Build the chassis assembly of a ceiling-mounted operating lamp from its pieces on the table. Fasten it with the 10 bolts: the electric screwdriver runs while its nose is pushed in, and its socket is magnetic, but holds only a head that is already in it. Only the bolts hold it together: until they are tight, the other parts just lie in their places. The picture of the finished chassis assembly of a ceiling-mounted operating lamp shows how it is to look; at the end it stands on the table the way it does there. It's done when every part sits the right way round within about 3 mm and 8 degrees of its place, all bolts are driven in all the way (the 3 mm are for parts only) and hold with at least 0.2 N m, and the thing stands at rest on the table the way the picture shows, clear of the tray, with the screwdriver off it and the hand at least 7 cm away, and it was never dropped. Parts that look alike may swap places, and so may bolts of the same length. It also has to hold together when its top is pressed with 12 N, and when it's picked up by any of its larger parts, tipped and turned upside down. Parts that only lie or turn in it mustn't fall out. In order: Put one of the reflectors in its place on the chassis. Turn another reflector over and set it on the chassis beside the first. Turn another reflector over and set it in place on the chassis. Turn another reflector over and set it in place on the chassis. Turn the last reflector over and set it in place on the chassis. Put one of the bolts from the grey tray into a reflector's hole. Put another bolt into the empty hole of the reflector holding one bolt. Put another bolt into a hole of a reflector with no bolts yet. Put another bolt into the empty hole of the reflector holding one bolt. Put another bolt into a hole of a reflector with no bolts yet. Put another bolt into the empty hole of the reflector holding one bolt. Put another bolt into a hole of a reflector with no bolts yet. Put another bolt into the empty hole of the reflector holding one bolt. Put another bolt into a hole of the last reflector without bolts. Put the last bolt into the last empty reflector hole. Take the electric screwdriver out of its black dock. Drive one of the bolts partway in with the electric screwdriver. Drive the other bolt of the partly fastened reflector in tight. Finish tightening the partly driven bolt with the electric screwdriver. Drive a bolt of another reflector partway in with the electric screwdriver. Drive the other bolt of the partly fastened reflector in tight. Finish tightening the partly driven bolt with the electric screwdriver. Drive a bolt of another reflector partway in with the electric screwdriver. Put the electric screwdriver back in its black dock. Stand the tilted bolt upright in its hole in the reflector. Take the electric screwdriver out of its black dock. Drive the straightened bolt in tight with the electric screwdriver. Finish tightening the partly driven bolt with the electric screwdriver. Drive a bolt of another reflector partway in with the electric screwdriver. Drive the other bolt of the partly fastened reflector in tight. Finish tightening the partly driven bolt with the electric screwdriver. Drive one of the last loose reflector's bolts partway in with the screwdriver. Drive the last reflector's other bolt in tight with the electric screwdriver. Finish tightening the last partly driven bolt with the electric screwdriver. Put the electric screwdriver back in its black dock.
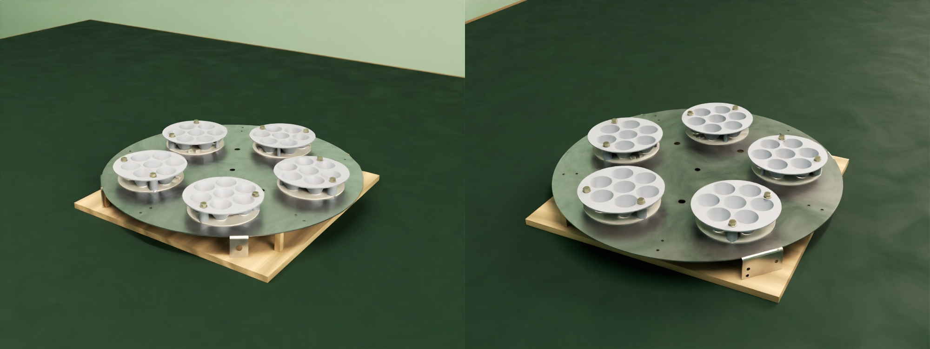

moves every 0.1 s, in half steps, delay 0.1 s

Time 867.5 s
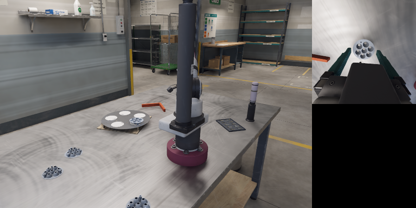C519 R539621554501600500535500406080

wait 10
R500502500
R498506502
R498510502
R498514500
R500516500
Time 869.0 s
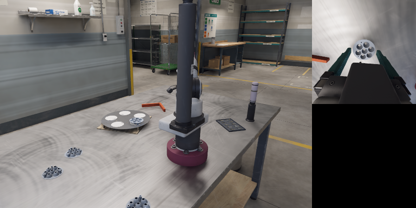C519 R539623554501600500535499406080

R500514500500500500490
R500508500
hold
hold
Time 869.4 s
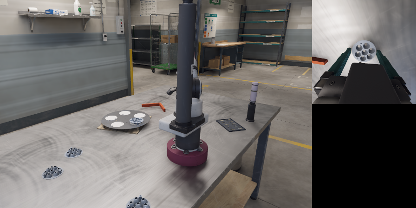C519 R539625554501600500535499406080

hold
hold
hold
hold
R500500500500500500495
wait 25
R500498500
R500494502
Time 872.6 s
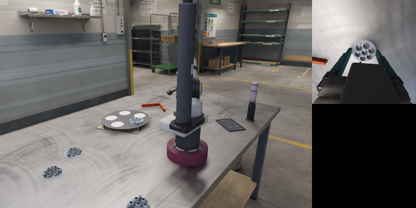C519 R539625554501600500535499406074

R500484502
R498472500
R488464498500504500500
R472460496500510500500
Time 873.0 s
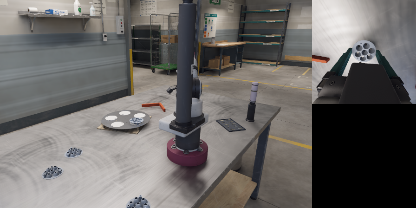C519 R539622554501600500535500406074

R452460496498516500500
R432464493498522502500
R416470493500528502500
R406476491500530502500
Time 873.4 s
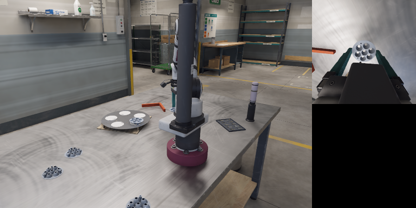C519 R529613553501600500524499403074

R404482491500532502500
R405488489498534502500
R402490491500534502500
R398494492500534502500
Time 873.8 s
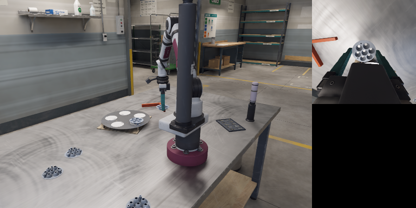C519 R509609551502600499500499400074

R398498492500534502500
R404504491499532504500
R418514493499528504500
R434522495500522502500
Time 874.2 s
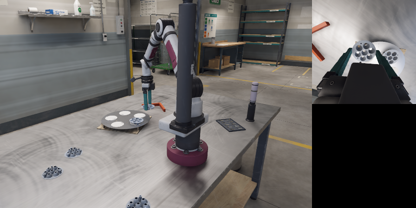C519 R488608549502600499476499403074

R456528496502516502500
R476530499502508502500
R490526501500504502500
R498518500
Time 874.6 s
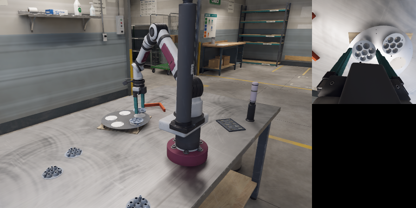C519 R478614548501600499464499407074

R500510500
hold
hold
hold
